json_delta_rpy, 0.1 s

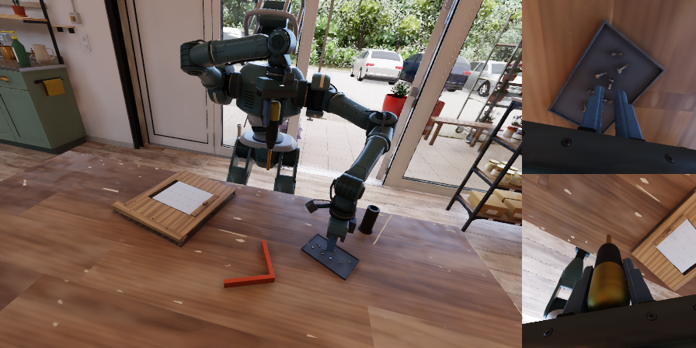R 412 83 340, 0 0 -100, 65 -76 0, 36. L 558 319 34, 0 0 -100, -99 14 0, 15. Base. Camera 1106 177 563, -85 -14 -51, -21 97 8

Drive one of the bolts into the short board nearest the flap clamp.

{"right": {"grip": 0.00}}
